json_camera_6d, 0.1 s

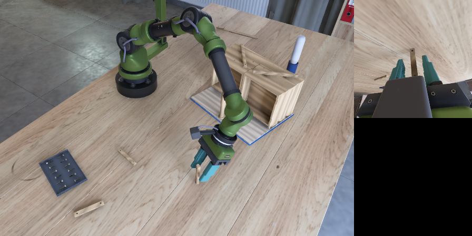R 69 154 878, -41 77 49, 42 63 -65, 41. Camera 1533, 1 -72 -69
{"arm": {"position": [0.069, 0.154, 0.878], "rotation": [0.809, 0.061, 0.585, 0.421, 0.635, -0.648], "gripper": 0.041}}

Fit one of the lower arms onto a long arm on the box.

{"arm": {"position": [0.066, 0.155, 0.877], "rotation": [0.864, -0.067, 0.498, 0.422, 0.635, -0.647], "gripper": 0.041}}
